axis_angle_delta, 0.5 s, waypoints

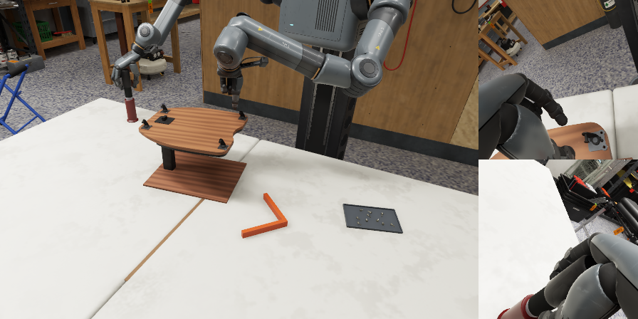R 468 -616 917, 5 -2 -100, 91 -41 5, 35, tips 17 19 124, 26 71 125, 6 70 125, -13 40 67. L 453 -60 1000, -4 0 -100, 72 70 -2, 14, tips 17 -26 123, 25 -68 125, 6 -44 74, -13 -40 67. Base. Camera 1202 561 1406, -66 -53 -54, -63 77 2

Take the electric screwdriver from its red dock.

right position: 0.0 0.0 0.0; rotation: 0.51 0.84 -0.19 0.6; gripper: 0.6; thumb: 0.3 3.5 -1.2; index: -0.1 -2.1 -0.6; middle: 0.0 -2.0 -0.7; ring: 0.0 0.0 -0.3
left position: 0.0 0.0 0.0; rotation: -0.02 -0.02 -1.00 0.9; gripper: 1.4; thumb: 0.0 0.0 0.0; index: 0.0 0.0 0.0; middle: 0.0 0.0 0.0; ring: 0.0 0.0 0.0
base: 0.1 0.0 0.0
